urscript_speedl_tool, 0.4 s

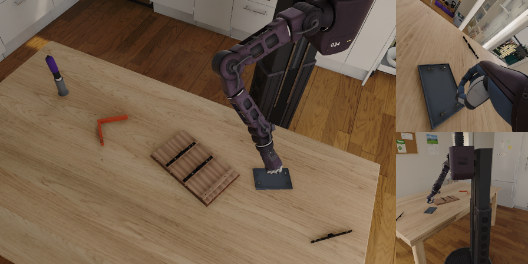R 344 1137 717, 0 100 1, 64 0 -77, 0, tips 15 34 90, 16 44 92, 5 38 53, -9 36 47, -19 35 43. Base. Camera 1208, 4 79 62, 100 -6 0

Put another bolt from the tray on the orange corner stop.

speedl(in_tool([-0.001, -0.002, 0.000, 0.00, 0.00, 0.00]), a=5)
rq_move(255)
set_thumb([0.000, 0.000, 0.000])
set_index([0.000, 0.000, 0.000])
set_middle([0.000, 0.000, 0.000])
set_ring([0.000, 0.000, 0.000])
set_little([0.000, 0.000, 0.000])
set_base([-0.108, -0.094, 0.004])
